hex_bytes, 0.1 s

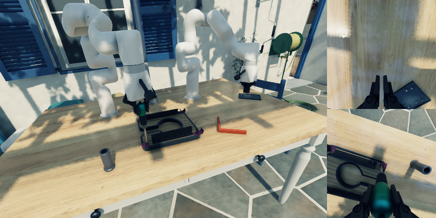R -114 264 538, 0 100 0, -84 0 -54, 36. L 522 372 921, -4 98 -17, -35 15 92, 7. Camera 487, -4 46 89, 100 8 0

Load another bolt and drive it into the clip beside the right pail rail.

7FB7FF816800800801FFF7348C37E07DF75D844E7B
